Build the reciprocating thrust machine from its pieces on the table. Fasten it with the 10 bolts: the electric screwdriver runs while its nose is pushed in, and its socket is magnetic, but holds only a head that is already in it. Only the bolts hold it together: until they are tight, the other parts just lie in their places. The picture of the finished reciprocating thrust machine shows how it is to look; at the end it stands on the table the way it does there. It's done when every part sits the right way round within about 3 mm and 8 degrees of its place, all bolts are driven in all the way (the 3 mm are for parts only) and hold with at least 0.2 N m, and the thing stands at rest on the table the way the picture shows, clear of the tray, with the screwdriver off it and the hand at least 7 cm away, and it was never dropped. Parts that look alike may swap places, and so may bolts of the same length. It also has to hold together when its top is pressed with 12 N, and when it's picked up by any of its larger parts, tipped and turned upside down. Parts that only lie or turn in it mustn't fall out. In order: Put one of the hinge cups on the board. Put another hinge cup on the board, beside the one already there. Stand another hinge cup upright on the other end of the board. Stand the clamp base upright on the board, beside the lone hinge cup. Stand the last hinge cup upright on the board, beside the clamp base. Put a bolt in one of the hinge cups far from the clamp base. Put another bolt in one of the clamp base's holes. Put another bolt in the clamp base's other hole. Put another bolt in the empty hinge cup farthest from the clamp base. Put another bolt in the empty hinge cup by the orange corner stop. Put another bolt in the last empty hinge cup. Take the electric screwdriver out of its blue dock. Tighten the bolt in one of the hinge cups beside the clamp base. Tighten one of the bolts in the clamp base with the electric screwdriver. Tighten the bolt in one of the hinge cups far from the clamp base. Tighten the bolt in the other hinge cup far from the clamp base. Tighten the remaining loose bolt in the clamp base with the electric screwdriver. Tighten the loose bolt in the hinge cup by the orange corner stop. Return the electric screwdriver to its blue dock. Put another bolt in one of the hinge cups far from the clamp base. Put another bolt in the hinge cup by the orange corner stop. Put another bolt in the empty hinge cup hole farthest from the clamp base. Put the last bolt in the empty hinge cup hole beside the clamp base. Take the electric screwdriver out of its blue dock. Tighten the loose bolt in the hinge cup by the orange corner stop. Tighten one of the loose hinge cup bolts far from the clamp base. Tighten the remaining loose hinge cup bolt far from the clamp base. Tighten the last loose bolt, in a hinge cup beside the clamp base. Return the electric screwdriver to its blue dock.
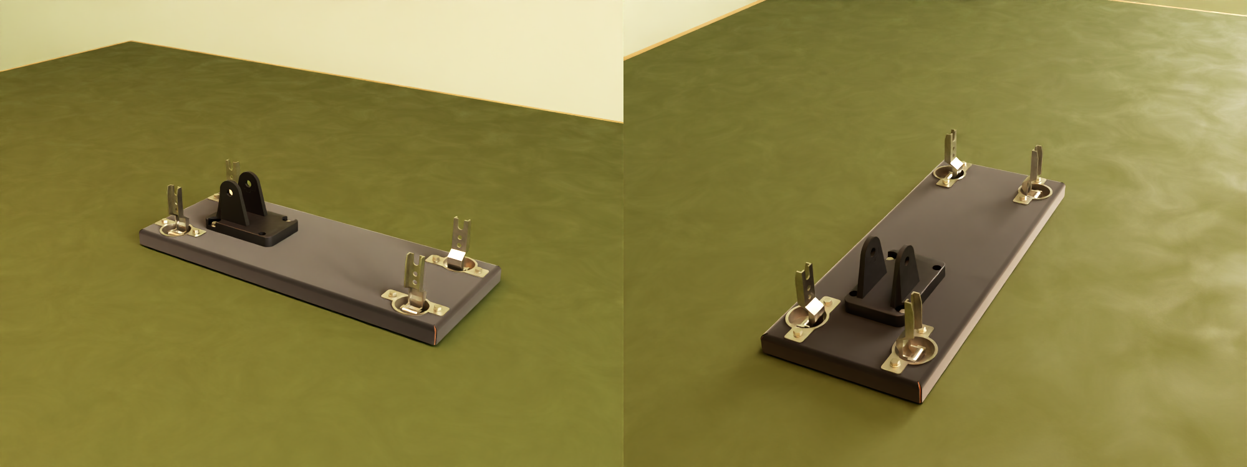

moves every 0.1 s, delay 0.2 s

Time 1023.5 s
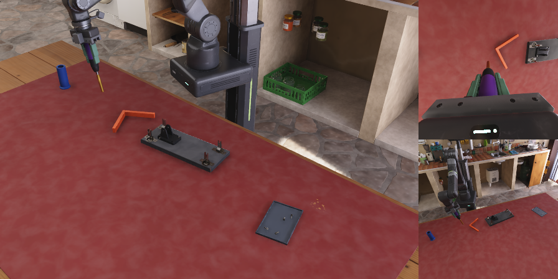C536 R390687637515598489581482444030e455584677

R466492537502500504500
R466491537503500504500
R466491536502500503500
R465491536502500503500
